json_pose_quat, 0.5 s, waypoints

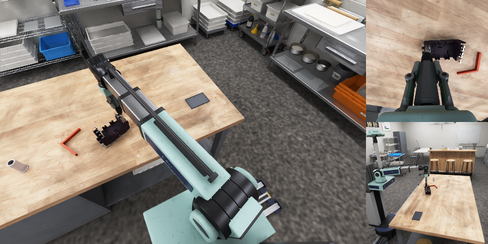R 694 187 237, -3 1 -100, -36 93 2, 29. Base. Camera 20 138 899, 52 -25 -82, -44 -90 0
{"arm": {"position": [0.694, 0.187, 0.237], "rotation": [0.011, 0.185, -0.983, -0.008], "gripper": 0.029}, "base": [0.000, 0.000, 0.000]}

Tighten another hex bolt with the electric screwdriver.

{"arm": {"position": [0.693, 0.192, 0.236], "rotation": [0.009, 0.185, -0.983, -0.007], "gripper": 0.000}}
